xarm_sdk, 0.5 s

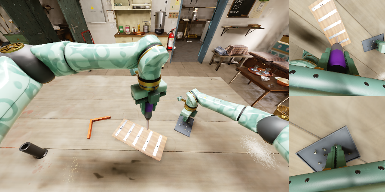R 542 -267 776, -4 -4 -100, 71 -71 0, 2. L 409 -7 1044, -1 -1 -100, 43 -90 0, 33. Base. Camera 163 2 1344, 73 2 -68, 2 -100 0
right.set_servo_cartesian([542.4, -267.3, 775.6, -180.0, 3.0, 45.0])
right.set_gripper_position(17)
left.set_servo_cartesian([408.7, -7.4, 1044.2, 179.9, 0.4, 25.6])
left.set_gripper_position(258)
base.move(0.0, 0.0, 0.0)

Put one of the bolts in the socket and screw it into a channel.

right.set_servo_cartesian([540.8, -264.7, 789.2, -179.4, 2.5, 45.5])
right.set_gripper_position(29)
left.set_servo_cartesian([408.6, -7.4, 1045.1, 179.9, 0.4, 25.6])
left.set_gripper_position(181)
base.move(0.0, -0.1, 0.0)
